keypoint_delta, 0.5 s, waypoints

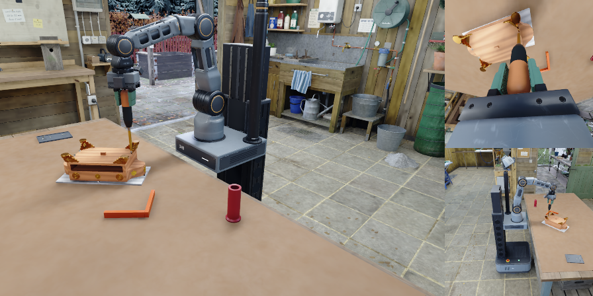R -334 263 1033, 1 100 1, 99 -1 -11, 34. Base. Camera 549, 1 39 92, 100 -3 0

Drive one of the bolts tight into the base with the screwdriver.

R500505499513499498485499501 B500500500
